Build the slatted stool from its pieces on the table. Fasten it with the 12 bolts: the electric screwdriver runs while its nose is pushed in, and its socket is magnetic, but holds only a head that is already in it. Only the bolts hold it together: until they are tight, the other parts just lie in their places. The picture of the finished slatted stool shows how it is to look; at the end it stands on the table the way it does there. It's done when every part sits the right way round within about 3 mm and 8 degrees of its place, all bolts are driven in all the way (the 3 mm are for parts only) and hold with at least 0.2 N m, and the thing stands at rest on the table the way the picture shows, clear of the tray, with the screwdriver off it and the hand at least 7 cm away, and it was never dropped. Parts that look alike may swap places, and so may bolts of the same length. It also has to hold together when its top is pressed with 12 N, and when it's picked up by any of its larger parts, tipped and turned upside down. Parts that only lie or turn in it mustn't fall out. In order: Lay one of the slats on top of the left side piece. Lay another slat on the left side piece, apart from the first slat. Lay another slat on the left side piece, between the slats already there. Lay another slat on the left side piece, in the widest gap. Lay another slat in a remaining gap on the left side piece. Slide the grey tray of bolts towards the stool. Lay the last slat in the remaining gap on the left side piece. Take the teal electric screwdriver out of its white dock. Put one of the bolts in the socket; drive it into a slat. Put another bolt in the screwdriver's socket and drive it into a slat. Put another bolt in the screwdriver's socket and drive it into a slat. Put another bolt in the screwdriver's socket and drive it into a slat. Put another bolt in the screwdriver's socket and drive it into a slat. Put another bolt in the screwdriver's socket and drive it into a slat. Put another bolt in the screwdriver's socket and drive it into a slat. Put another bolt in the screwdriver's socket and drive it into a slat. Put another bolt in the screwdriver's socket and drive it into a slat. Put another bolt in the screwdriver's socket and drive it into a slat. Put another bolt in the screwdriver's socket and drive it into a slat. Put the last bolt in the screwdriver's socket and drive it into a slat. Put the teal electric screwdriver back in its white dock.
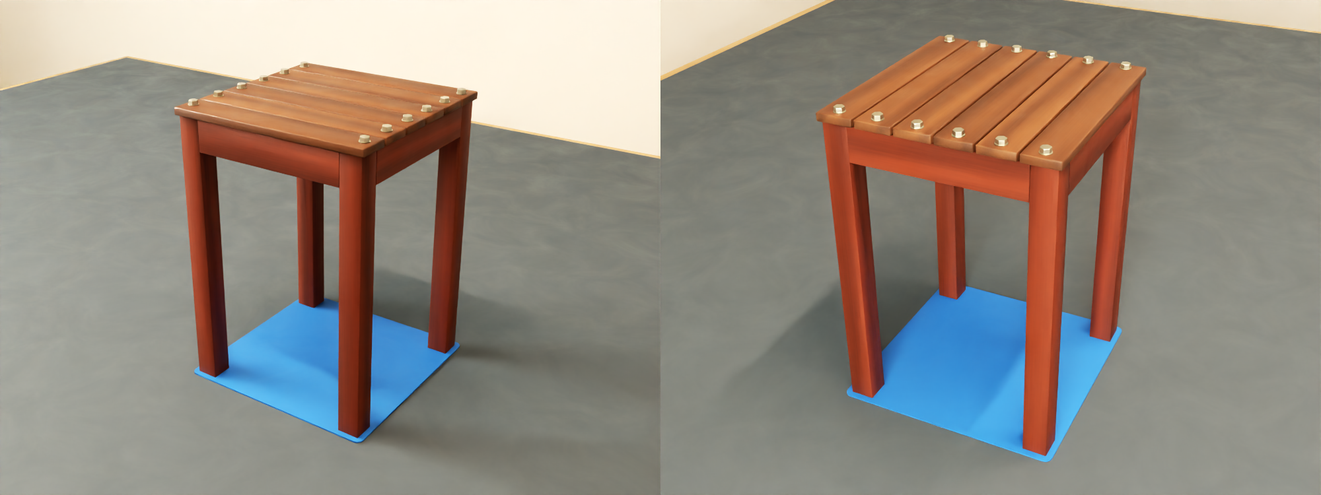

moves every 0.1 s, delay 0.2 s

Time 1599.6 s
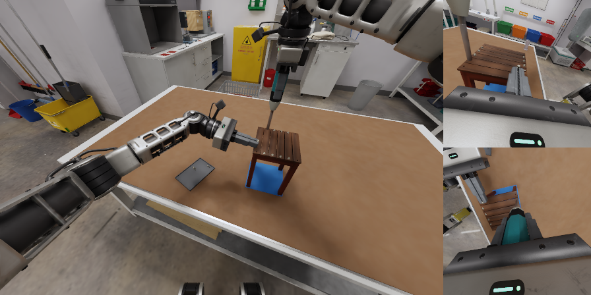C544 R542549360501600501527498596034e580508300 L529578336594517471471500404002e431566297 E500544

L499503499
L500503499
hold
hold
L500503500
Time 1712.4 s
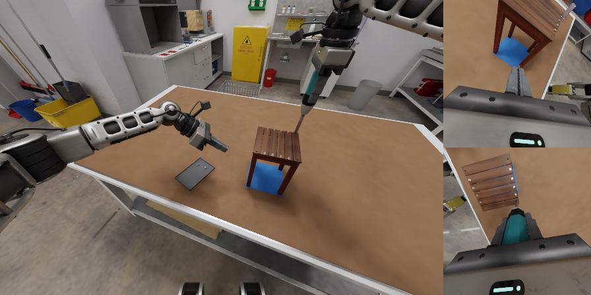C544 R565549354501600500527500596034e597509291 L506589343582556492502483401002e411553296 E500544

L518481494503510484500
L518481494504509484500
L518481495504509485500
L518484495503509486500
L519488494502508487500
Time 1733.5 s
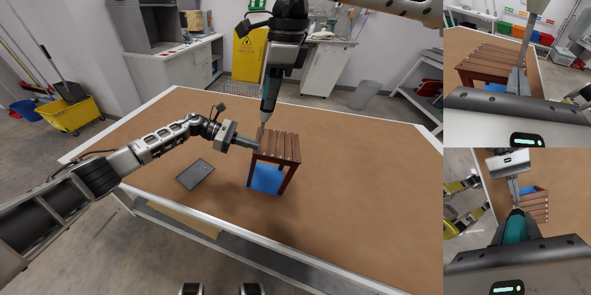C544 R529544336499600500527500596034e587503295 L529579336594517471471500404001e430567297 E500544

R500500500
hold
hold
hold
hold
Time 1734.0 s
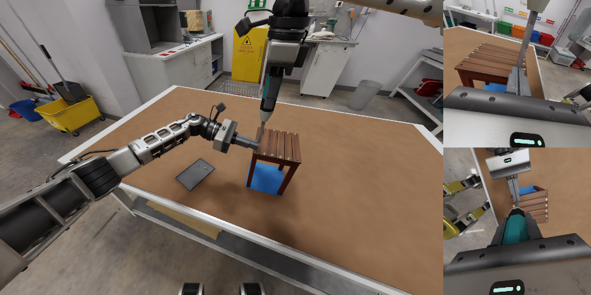C544 R529543336499600500527500596034e587502295 L529579336594517471470500404001e430567297 E500544

hold
R500501500
hold
hold
hold
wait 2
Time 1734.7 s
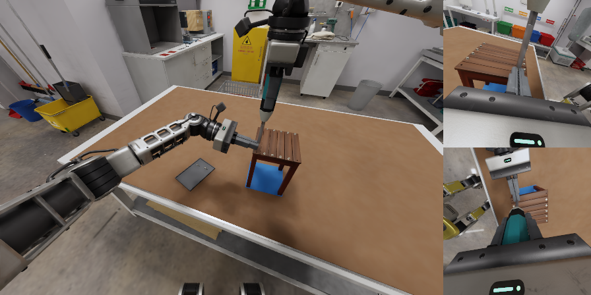C544 R529543336499600500527500596034e587502295 L529579336594517471470500404001e430567297 E500544

hold
hold
hold
hold
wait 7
L499502501500500501514
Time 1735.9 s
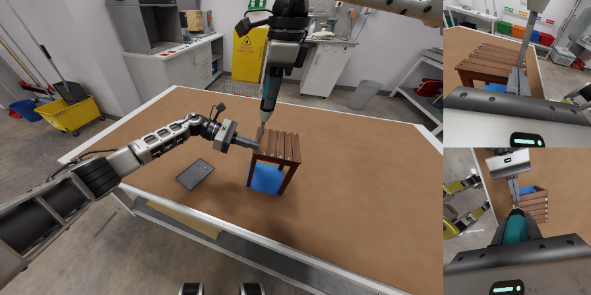C544 R529543336499600500527500596034e587502295 L529579336594517471470500404001e430567297 E500544

L499503501500500501508
hold
L500503500
hold
R499498500
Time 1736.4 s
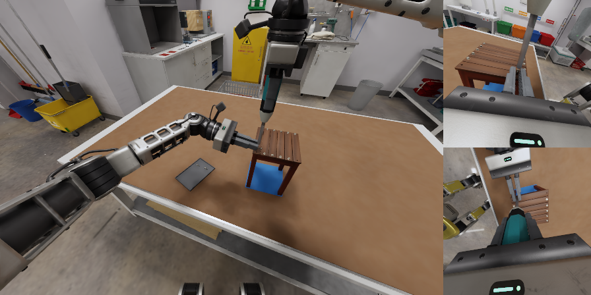C544 R529544336500600499527501596034e587503295 L528579336594517471470500404008e430567297 E500544

R499497500
R500495500
R500494500
R500492501
R500491501
R502491499
R506493497
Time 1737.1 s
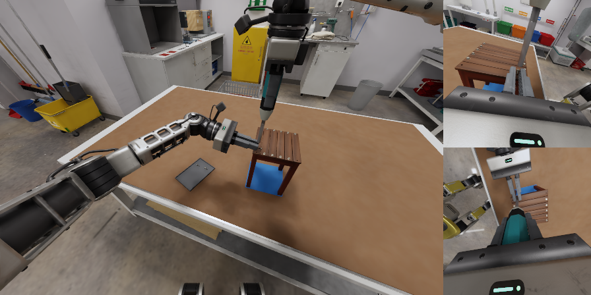C544 R528541336499600499527501596034e586501295 L528579336594517471470500404008e430567297 E500544

R513495494
R521497490
R529498486
R536500483
R538501482500500499500
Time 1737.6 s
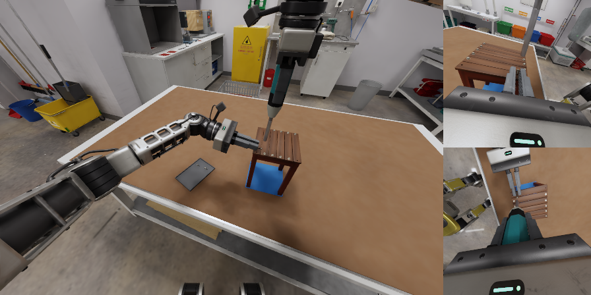C544 R535539333499600500527501596034e594502291 L529579336594517471470500404008e430567297 E500544

R536501483
R530501485
R523502489e518503483
R514503493
R506503497
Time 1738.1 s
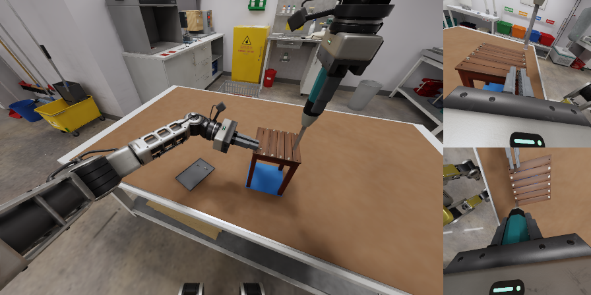C544 R553540324500600500527500596034e608506280 L528579336594517471470500404008e430567297 E500544

R502502500
hold
hold
hold
hold
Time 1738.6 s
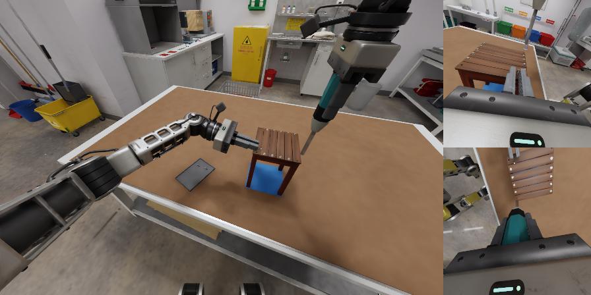C544 R556542323500600500527500596034e610506279 L529579336594517471470500404008e430567297 E500544

hold
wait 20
L499503500500500500492
hold
L500503500
hold
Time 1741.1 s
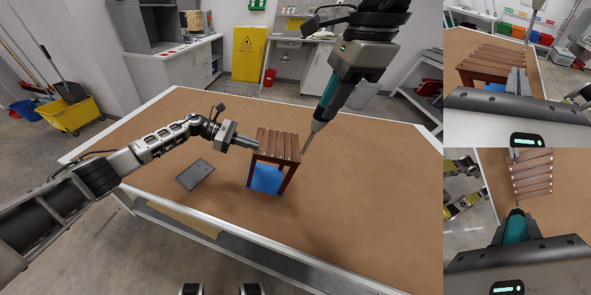C544 R556542323500600500527500596034e610506279 L528579336594517471470500404000e430567296 E500544

hold
R500498500
R499497500
R497496501
R494496503
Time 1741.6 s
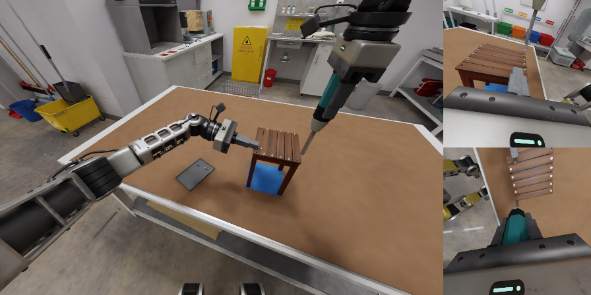C544 R556541323500600500527500596034e609506279 L529580336594517471470500404000e431567297 E500544

R486495507
R477495511
R468496515
R462498518
R462498518
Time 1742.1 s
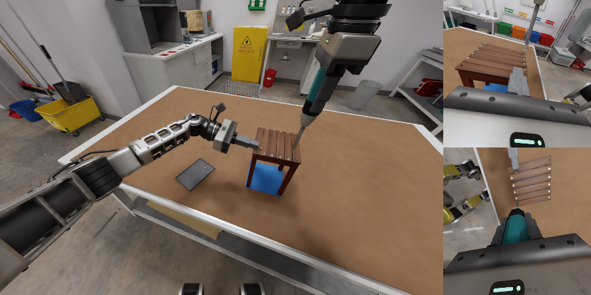C544 R546539327500600499527501596034e602503285 L529580336594517471470500404000e431567297 E500544

R464497517501500500500
R471497514
R479499511
R489500507
R495500503
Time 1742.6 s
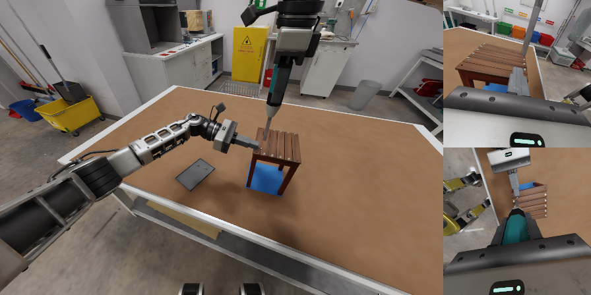C544 R529539336500600500527500596034e586501295 L529579336594516471470500404000e431567296 E500544

hold
hold
hold
hold
hold
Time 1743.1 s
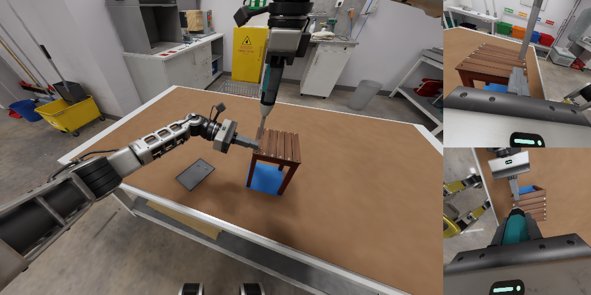C544 R528539336500600500527500596034e585501295 L529579336594517471470500404000e431567297 E500544

hold
hold
hold
hold
hold
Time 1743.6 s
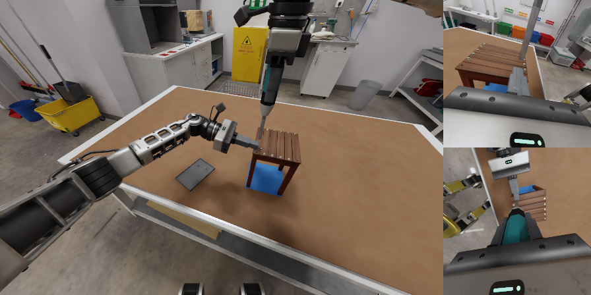C544 R528539336500600500527500596034e585501295 L529580336594517471470500404000e431567297 E500544

hold
hold
hold
hold
hold
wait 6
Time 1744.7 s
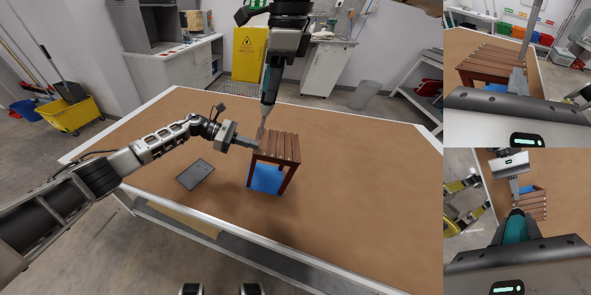C544 R528539336500600500527500596034e585501295 L529580336594517471470500404000e431567297 E500544

hold
hold
hold
hold
hold
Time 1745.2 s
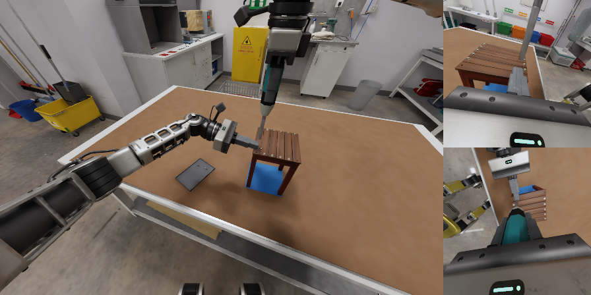C544 R528539336500600500527500596034e585501295 L529580336594517471470500404000e431567297 E500544

hold
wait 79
L499501500
R500497500 L499500500
R500495500 L500496500
R501494499 L499492500500500501500
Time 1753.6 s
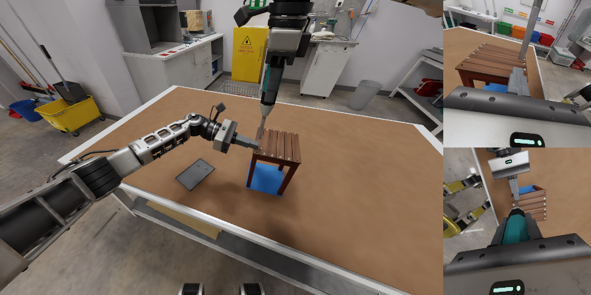C544 R528539336500600500527500596034e585501295 L528579336594517471470500404000e430567297 E500544

R504493498 L496487502
R508493496e506495494 L491485503
R516494492 L485482504
R526495487 L480481506
R538497483 L481483506
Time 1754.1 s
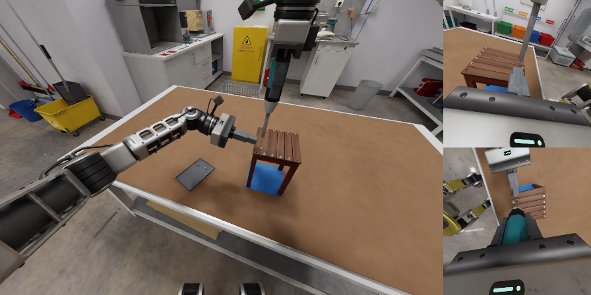C544 R532536334500600500527500596034e588499293 L525573337594518471471500404000e427564297 E500544

R547498482e537505474 L484487505
R549497481e536500468 L491493502e493494501
R548497480
R549498480
R551499481
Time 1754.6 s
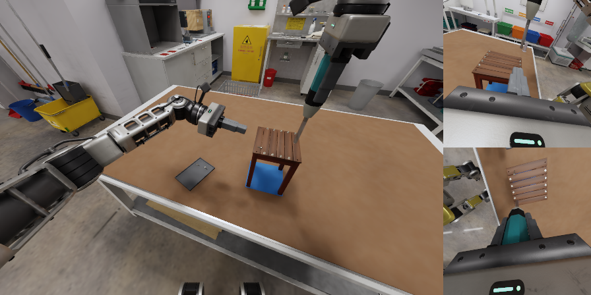C544 R558534323500600500527500596034e607501279 L518566339594518471470500404000e422560298 E500544

R550499482e527513467
R549499481
R547499481
R543499483
R535498486e511508475
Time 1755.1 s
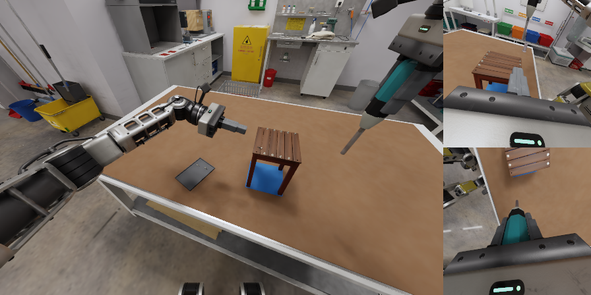C544 R582535314500600500527500596034e621510261 L518567339594518471470500404000e422560298 E500544

R526498489e507500479
R514498494
hold
R500499500
hold
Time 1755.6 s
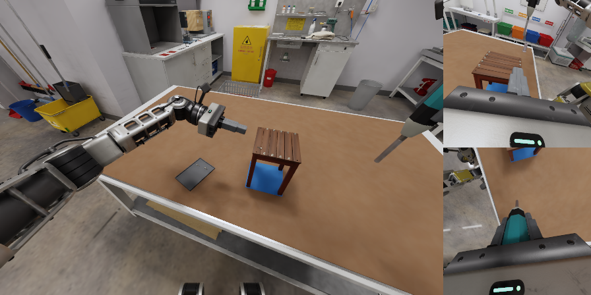C544 R594535310500600500527500596034e625512253 L518567339594518471470500404000e422560298 E500544

hold
hold
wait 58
L500500500500500501500
L501501499501500503500
L502502499503501505500
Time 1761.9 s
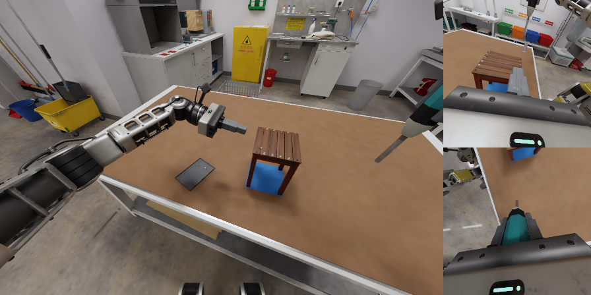C544 R594535310500600500527500596034e625512253 L518567339594518471470500404000e422560298 E500544

L503502499505502509500
L505502499506503512514
L506503498508504514506
L506504498508504516504
L506504497508504516500
